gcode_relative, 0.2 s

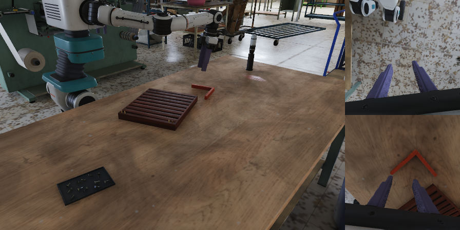R 451 -545 131, -16 10 -98, -52 -85 0, 52. L 350 281 219, -1 0 -100, -34 94 0, 51. Base. Camera -604 -1392 559, 62 63 -47, 71 -70 0

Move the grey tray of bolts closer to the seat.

M100 (base) -8.1 0.0 0.0
